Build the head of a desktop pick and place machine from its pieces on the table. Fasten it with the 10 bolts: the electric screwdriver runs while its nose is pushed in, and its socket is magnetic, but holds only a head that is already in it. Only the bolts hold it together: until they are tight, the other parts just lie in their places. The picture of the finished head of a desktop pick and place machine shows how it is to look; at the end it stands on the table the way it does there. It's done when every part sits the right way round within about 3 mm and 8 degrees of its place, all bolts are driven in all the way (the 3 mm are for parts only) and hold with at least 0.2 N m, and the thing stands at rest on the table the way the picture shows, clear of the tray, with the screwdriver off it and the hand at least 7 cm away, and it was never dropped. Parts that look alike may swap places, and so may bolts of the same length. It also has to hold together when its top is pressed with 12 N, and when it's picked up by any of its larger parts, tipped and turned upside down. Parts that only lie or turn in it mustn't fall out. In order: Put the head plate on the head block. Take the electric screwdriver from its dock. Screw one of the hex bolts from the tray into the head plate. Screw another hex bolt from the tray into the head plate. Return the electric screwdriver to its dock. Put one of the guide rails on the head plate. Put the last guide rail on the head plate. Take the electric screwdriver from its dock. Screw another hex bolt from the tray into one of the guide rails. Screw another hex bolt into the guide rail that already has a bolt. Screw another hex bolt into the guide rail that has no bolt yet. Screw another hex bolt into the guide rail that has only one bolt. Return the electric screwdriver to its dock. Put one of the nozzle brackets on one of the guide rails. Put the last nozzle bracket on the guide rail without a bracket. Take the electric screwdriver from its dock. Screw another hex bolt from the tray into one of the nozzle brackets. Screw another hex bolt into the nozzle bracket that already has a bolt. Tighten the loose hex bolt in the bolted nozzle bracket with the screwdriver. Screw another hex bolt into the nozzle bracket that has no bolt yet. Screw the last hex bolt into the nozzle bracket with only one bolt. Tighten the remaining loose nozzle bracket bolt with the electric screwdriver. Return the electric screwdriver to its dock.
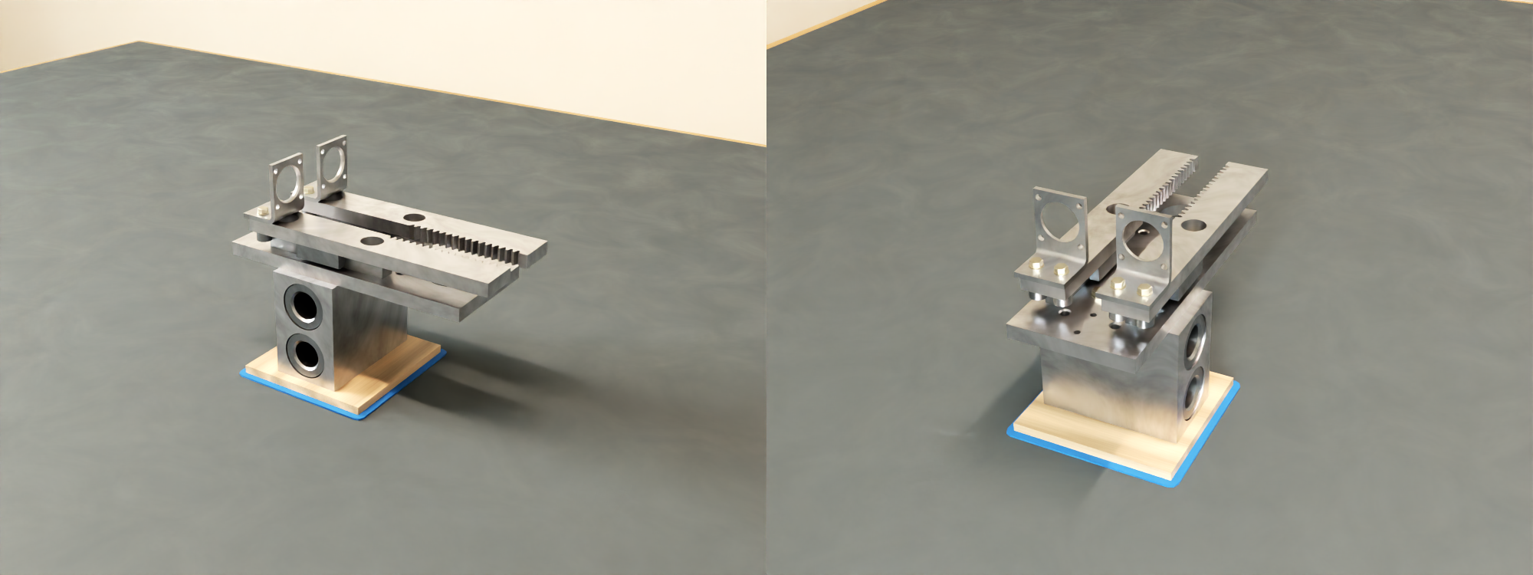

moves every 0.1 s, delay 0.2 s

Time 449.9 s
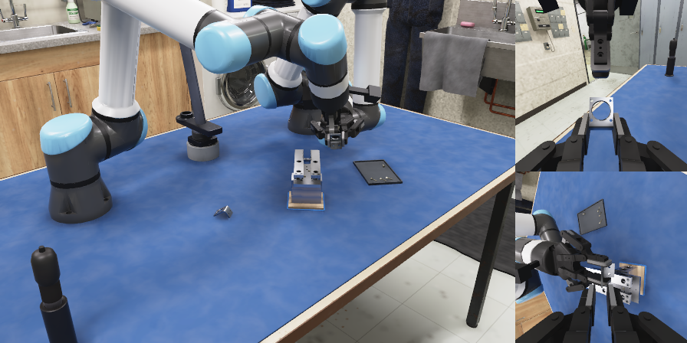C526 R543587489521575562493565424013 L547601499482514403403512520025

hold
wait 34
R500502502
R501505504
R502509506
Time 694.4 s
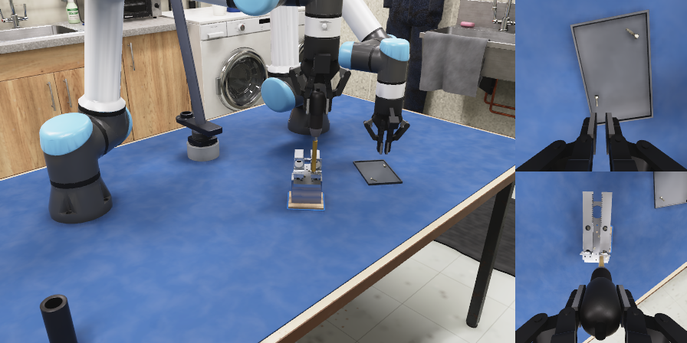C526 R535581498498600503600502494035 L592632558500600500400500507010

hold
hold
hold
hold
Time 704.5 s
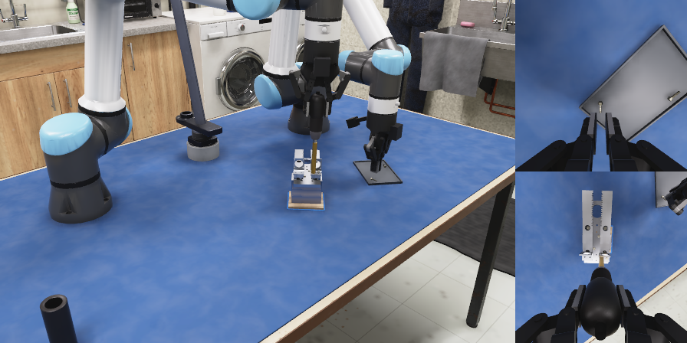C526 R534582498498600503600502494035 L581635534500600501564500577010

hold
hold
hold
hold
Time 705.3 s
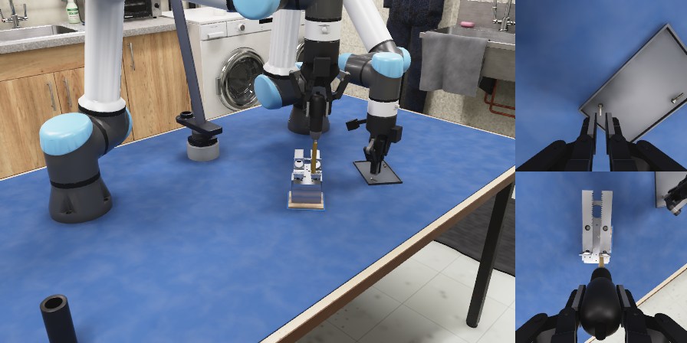C526 R534582498498600503600502494035 L581636534500600500564500577010

hold
hold
hold
hold
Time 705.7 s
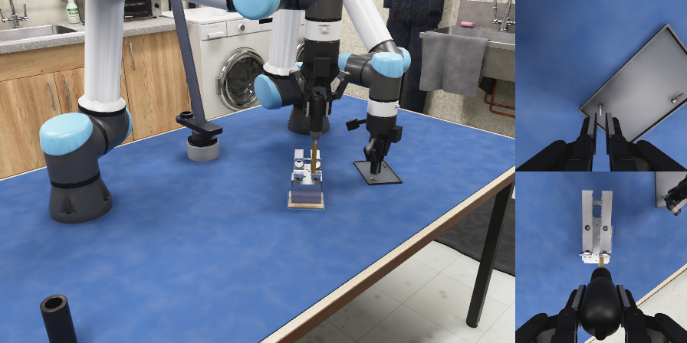C526 R534582498498600503600502494035 L581636534500600500564500577010

hold
hold
hold
hold
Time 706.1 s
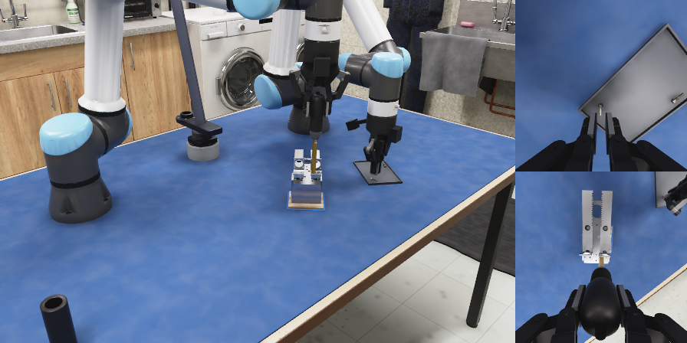C526 R534582498498600503600502494035 L581636534500600500564500577010

hold
hold
hold
hold
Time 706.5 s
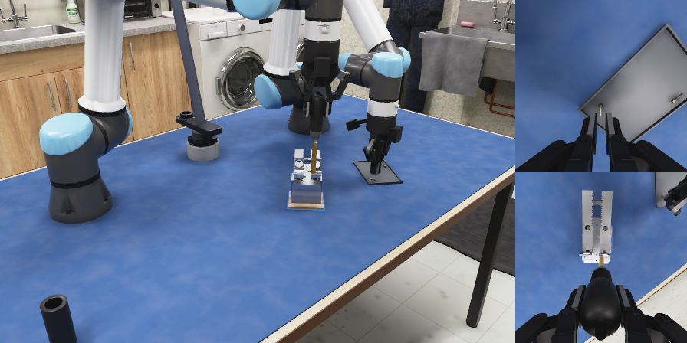C526 R534582498498600503600502494035 L581636534500600500564500577010

hold
hold
hold
hold
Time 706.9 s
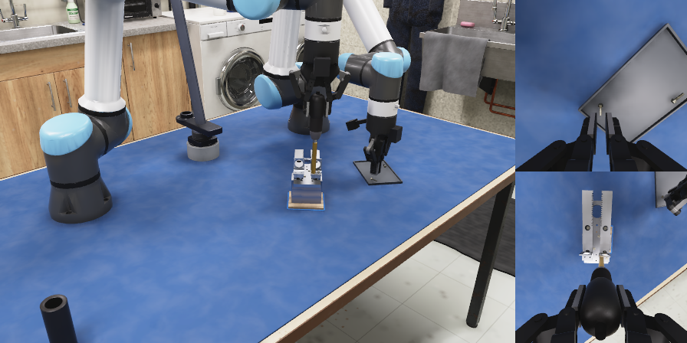C526 R534582498498600503600502494035 L581636534500600500564500577010

hold
hold
hold
hold
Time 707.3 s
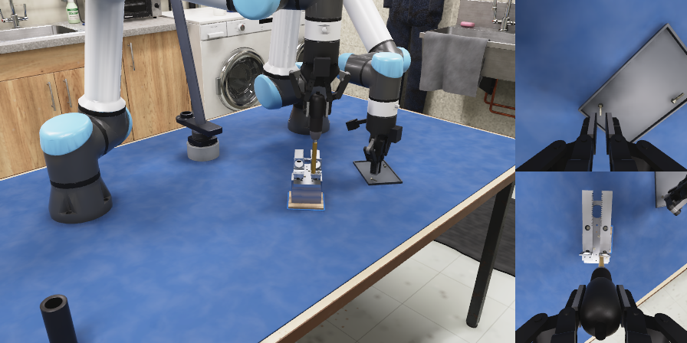C526 R534582498498600503600502494035 L581636534500600500564500577010

hold
hold
hold
hold
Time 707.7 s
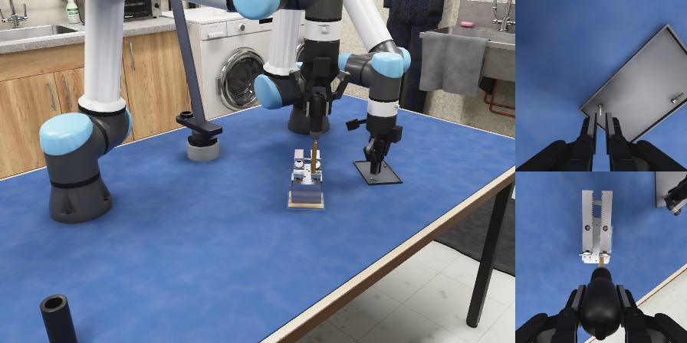C526 R535582498498600503600502494035 L581636534500600500564500577010

hold
hold
hold
hold
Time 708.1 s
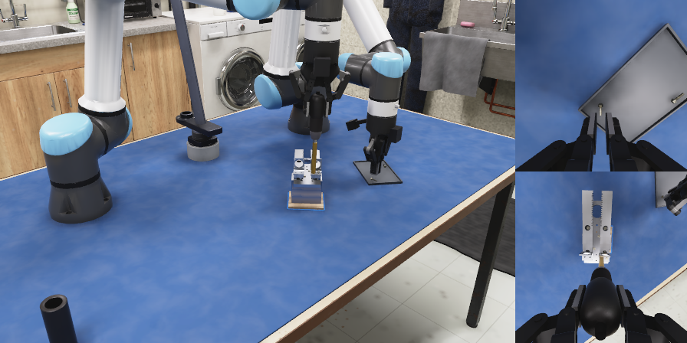C526 R535582498498600503600502494035 L581636534500600500564500577010

hold
hold
hold
L500501500
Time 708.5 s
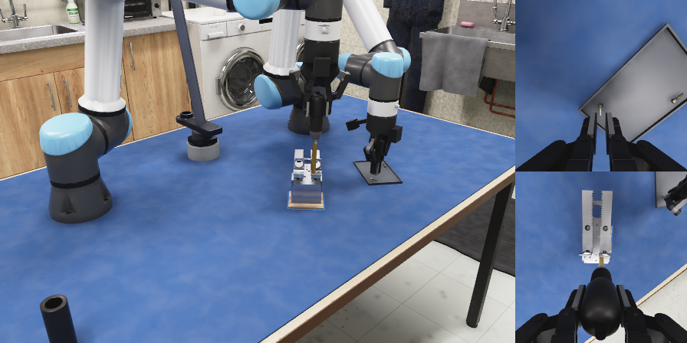C526 R535582498498600503600502494035 L581636534500600500564500577010

L499504500
L499508500500499500500
L499510500500499499500
L499510500500499499500
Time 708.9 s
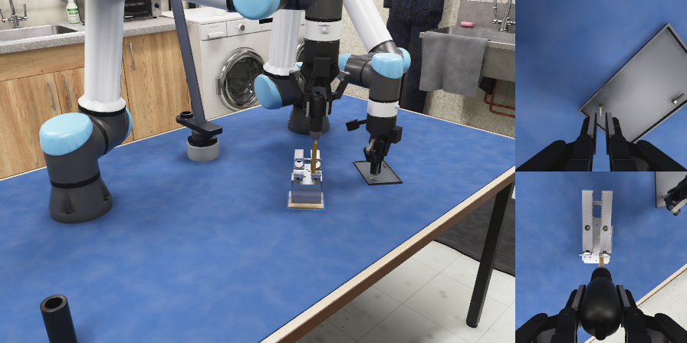C526 R534582498498600503600502494035 L581637534500600500564500577010

L499506500
L500504500
hold
hold
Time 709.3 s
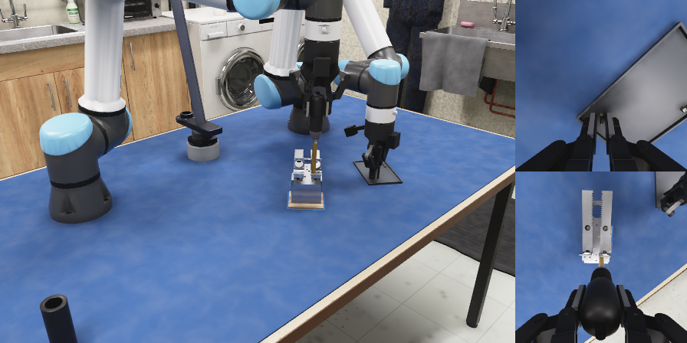C526 R534582498498600503600502494035 L581641534501600500563499578010

hold
hold
hold
hold
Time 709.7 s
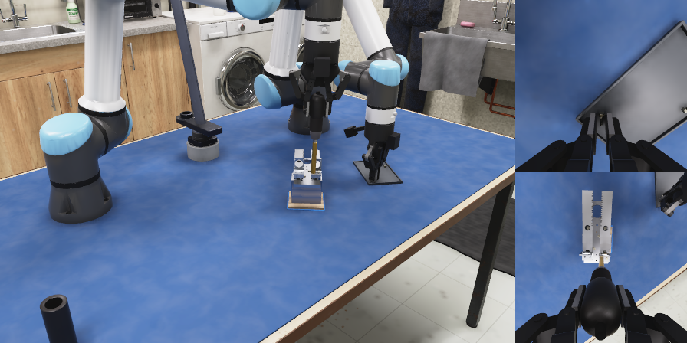C526 R534582498498600503600502494035 L581641534501600500563499578010

hold
L500500500500500500503
L500500500500500500503
L500500500500500500497
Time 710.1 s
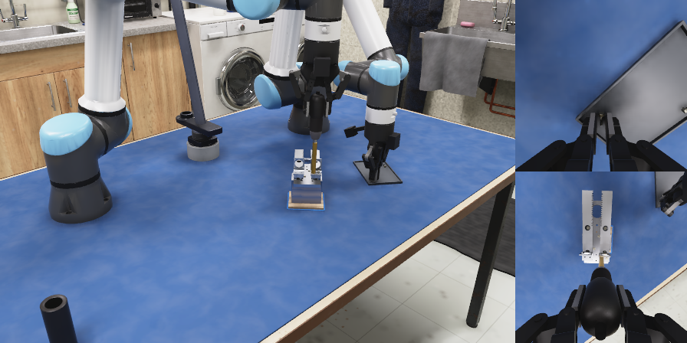C526 R534582498498600503600502494035 L581641534501600500563499578010

hold
hold
hold
hold
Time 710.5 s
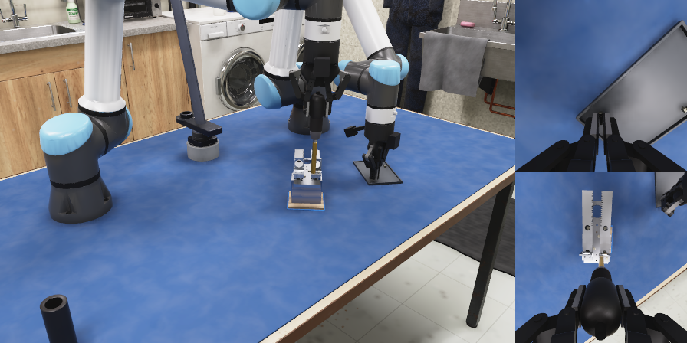C526 R534582498498600503600502494035 L581641534501600500563499578005

hold
L500501501
L500501503
L500501505
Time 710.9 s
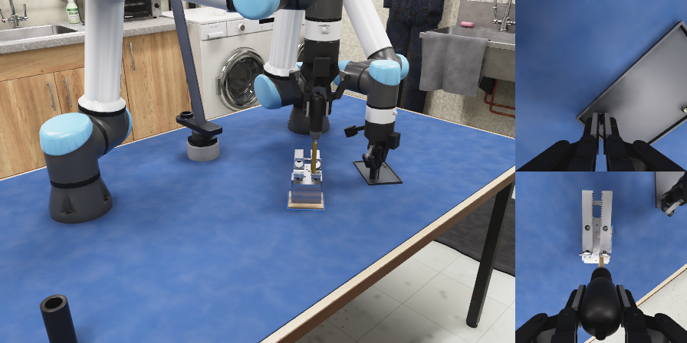C526 R535582498498600503600502494035 L581641534501600500563499578005

L501501506
L501502506
hold
L500502502500500500504
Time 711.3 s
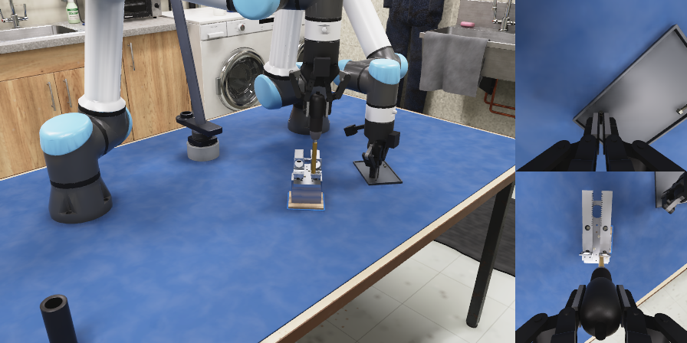C526 R534582498498600503600502494035 L581640536501600500563499578003

hold
hold
hold
L501500500
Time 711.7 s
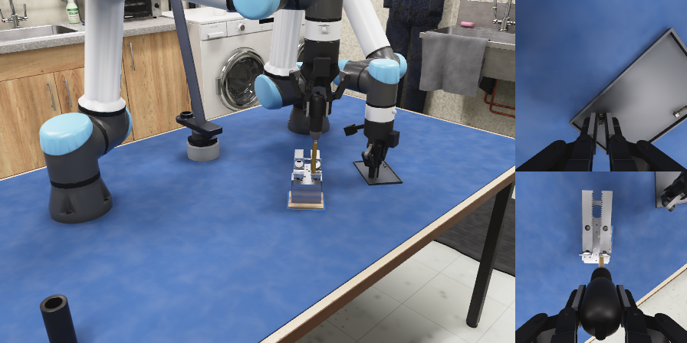C526 R535582498498600503600502494035 L581641536501600500563500577010

L502500499
L503500498
L503500497
L503501497
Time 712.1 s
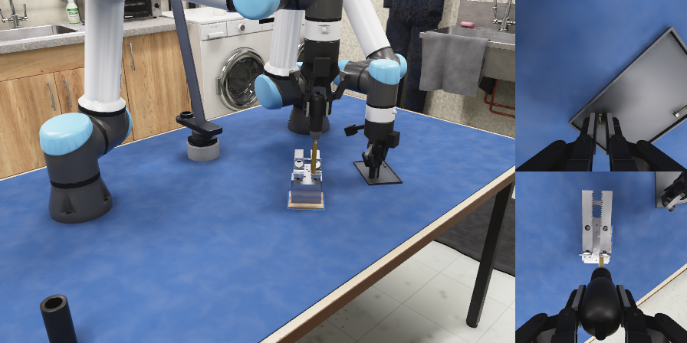C526 R535582498498600503600502494035 L582641536501600500563499578010

L502502498
L501503499
hold
hold
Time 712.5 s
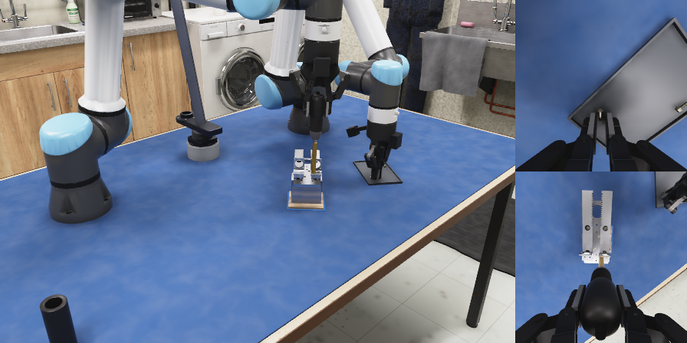C526 R535582498498600503600502494035 L583642535501600500563499578010

hold
hold
hold
hold
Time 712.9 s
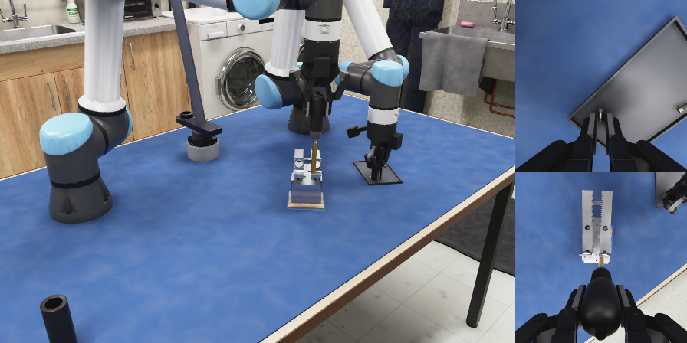C526 R535582498498600503600502494035 L583642535501600500563499578010

hold
hold
L500500500501500500495
L500500500501500500495
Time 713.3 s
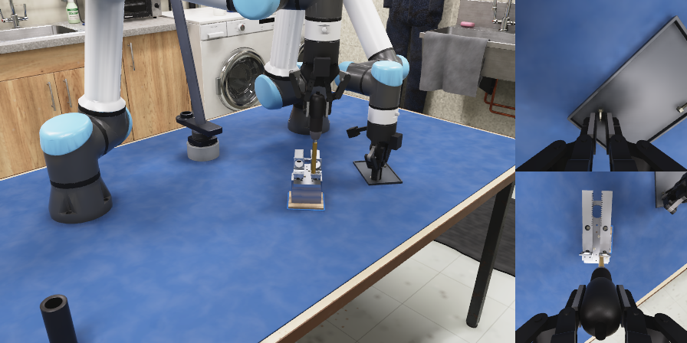C526 R535582498498600503600502494035 L583642535501600500563499578010

L500501500500500500497
L500501500499500500497
hold
hold
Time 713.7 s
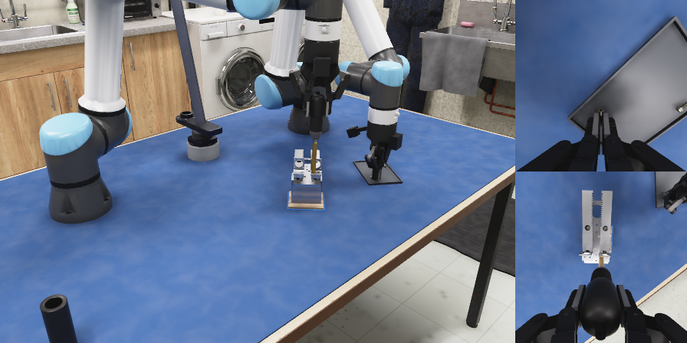C526 R535582498498600503600502494035 L583642535501600500563499578002

hold
hold
hold
hold
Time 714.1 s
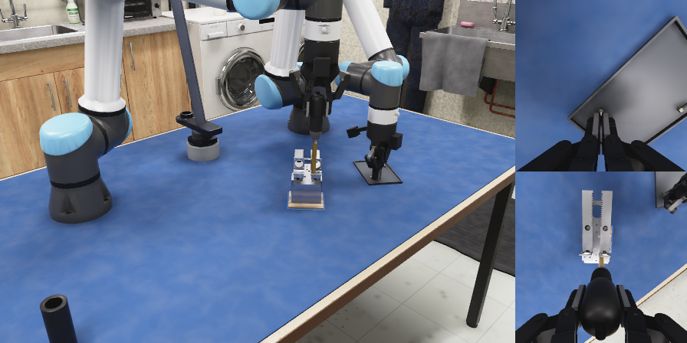C526 R535582498498600503600502494035 L583642535501600500563499578002

hold
hold
hold
hold
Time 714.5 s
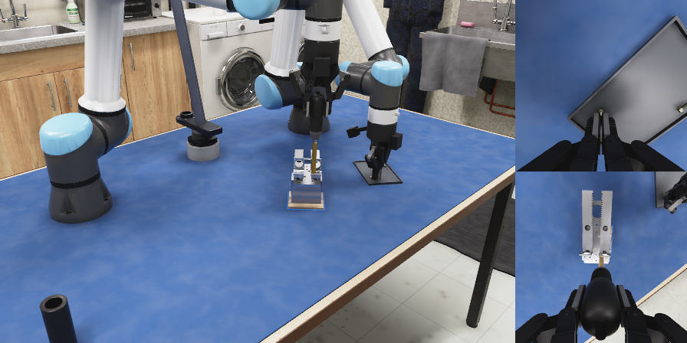C526 R535582498498600503600502494035 L583642535501600500563499578002

hold
hold
hold
hold
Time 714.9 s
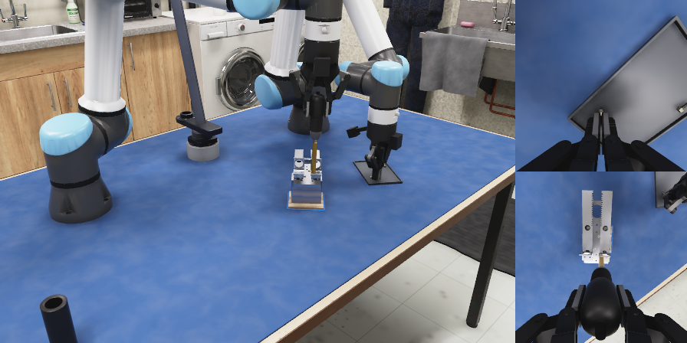C526 R535582498498600503600502494035 L583642535501600500563499578002

L500500500
L500498500
L500494500
L500489500
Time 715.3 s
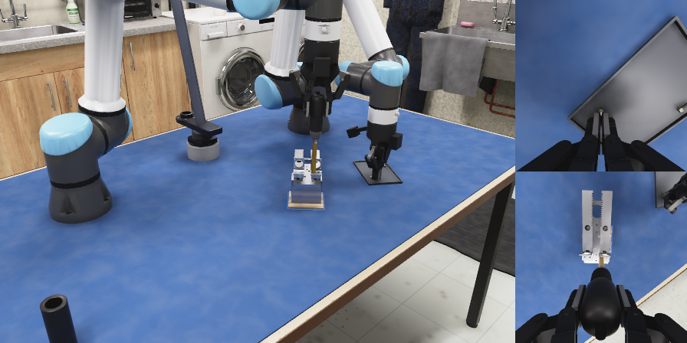C526 R535582498498600503600502494035 L583642535501600500563499578002

L500485500501499501500
L500482499502498505500
L500482497503497508500
L500484496505496511500
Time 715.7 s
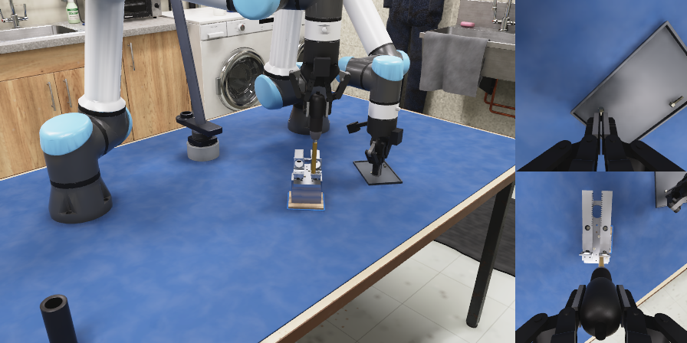C526 R535582498498600503600502494035 L583636535499600501562500578002

L500485495506495515500
L500486495506494517500
L500486495507494517500
L500486495507494517500
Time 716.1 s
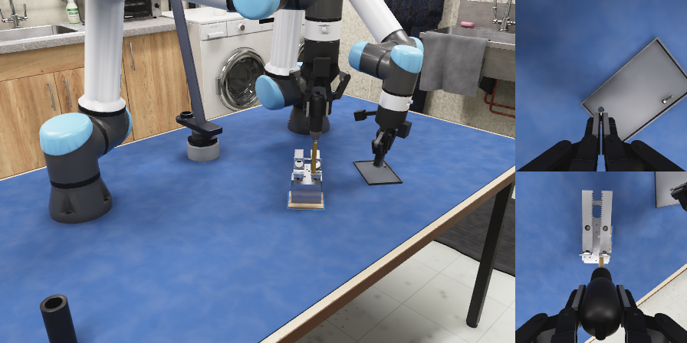C526 R535582498498600503600502494035 L583629533481598507557505582002

L499486495507493517500
L500486494506493517500
L500486494506494517500
L500486495507494517500
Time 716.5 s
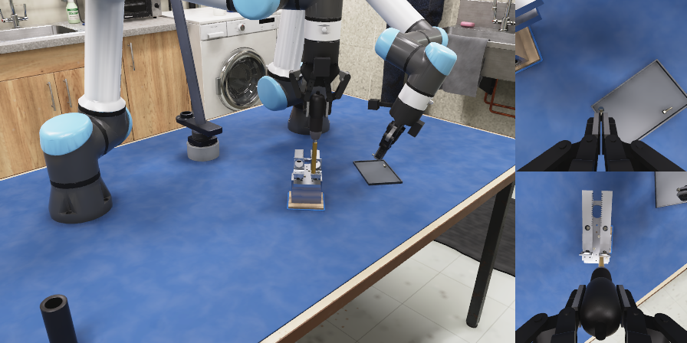C526 R535582498498600503600502494035 L582623531457589513547509588002

L500485494507494518500
L500486494506494517500
L500486494506494517500
L500486494507494517500
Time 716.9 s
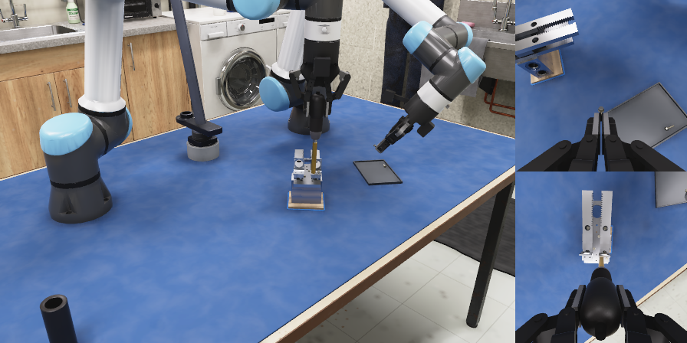C526 R535582498498600503600502494035 L582616529436575516536511593002

L501486494507494518500
L501485495506494518500
L500485494506494518500
L500486494507494517500
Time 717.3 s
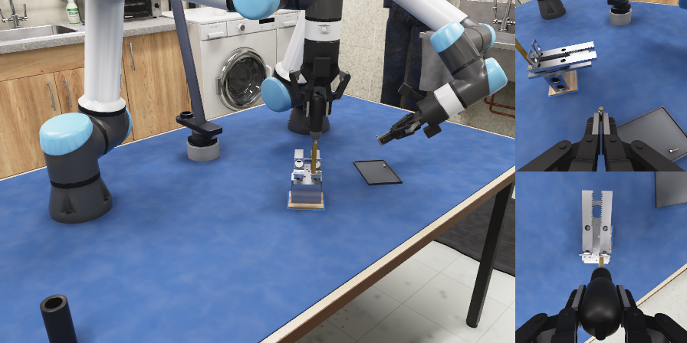C526 R535582498498600503600502494035 L582610526418555515525510596002

L501486494507493518500
L501485494506494517500
L500486494506494517500
L497490496505495514500
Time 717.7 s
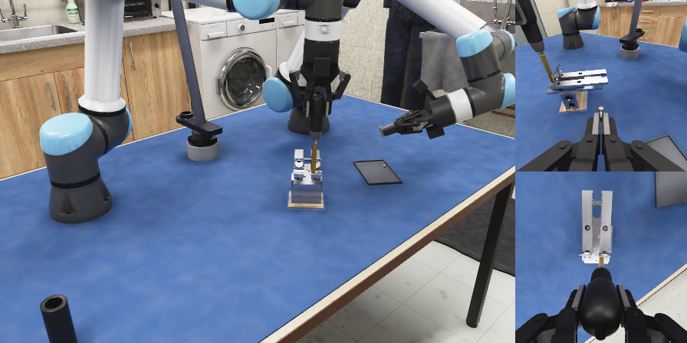C526 R535582498498600503600502494035 L583603524406533511513505599002

L495494497504496510500
L492497498502498506500
L491500500
L492502501
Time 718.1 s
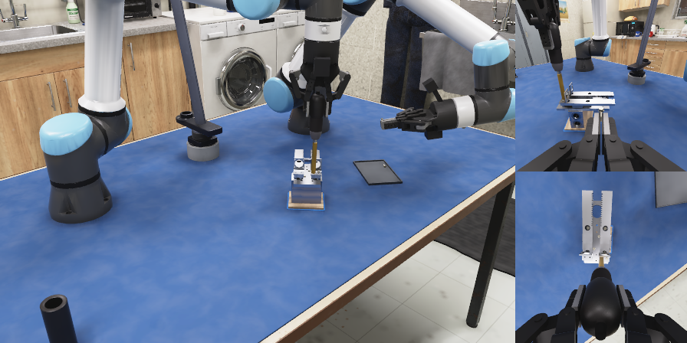C526 R535582498498600503600502494035 L581599522402516507507500600002

L495501500
hold
hold
hold
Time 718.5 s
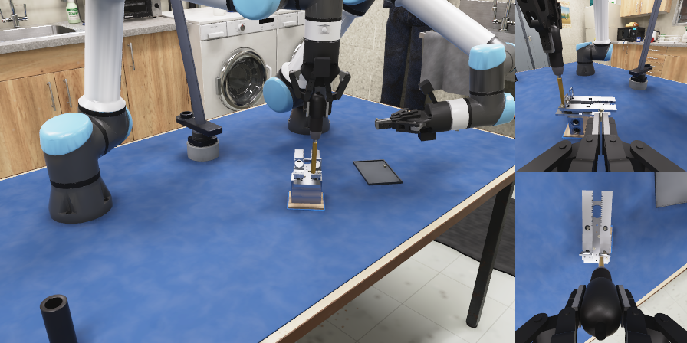C526 R535582498498600503600502494035 L578599522401514506506500600002

hold
hold
hold
hold
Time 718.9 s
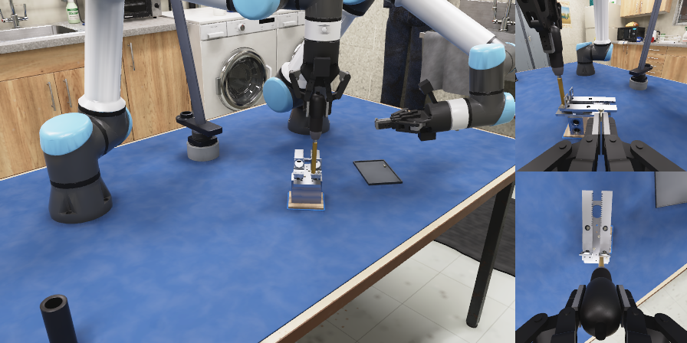C526 R535582498498600503600502494035 L578599522401514506506500600002

hold
hold
hold
hold
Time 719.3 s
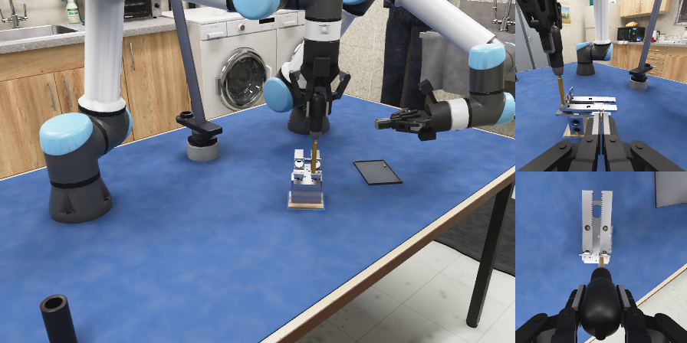C526 R535582498498600503600502494035 L578599522401514506506500600002

hold
hold
hold
hold
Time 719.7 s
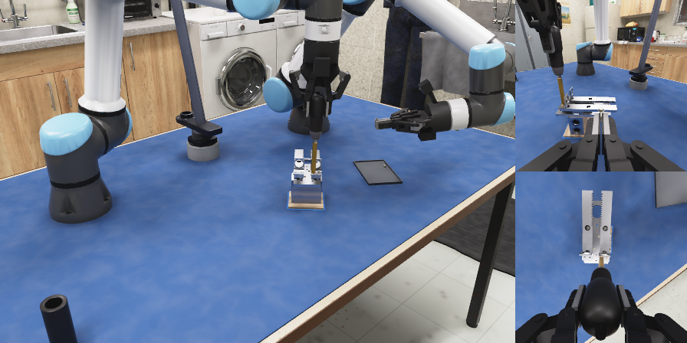C526 R535582498498600503600502494035 L578599522401514506506500600002

hold
hold
hold
hold
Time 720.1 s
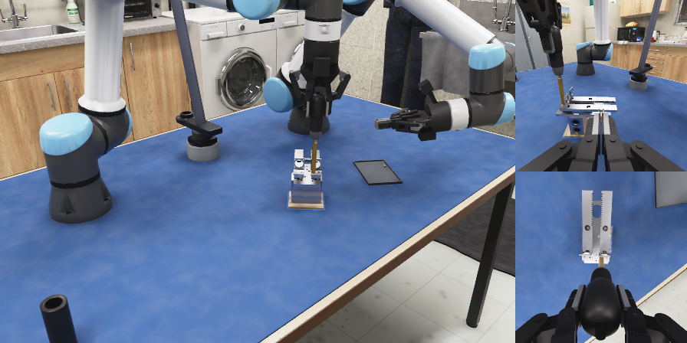C526 R535582498498600503600502494035 L578599522401514506506500600002

hold
hold
hold
hold
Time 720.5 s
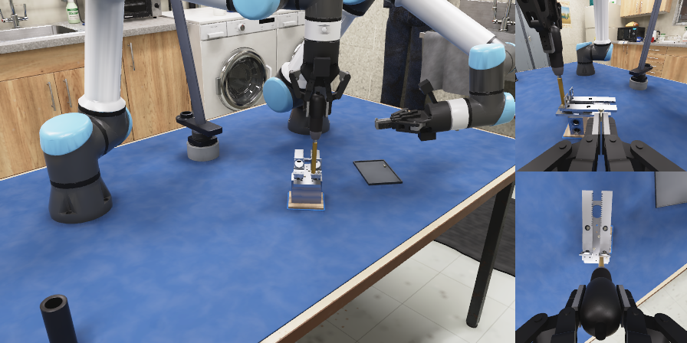C526 R535582498498600503600502494035 L578599522401514506506500600002

hold
hold
hold
hold
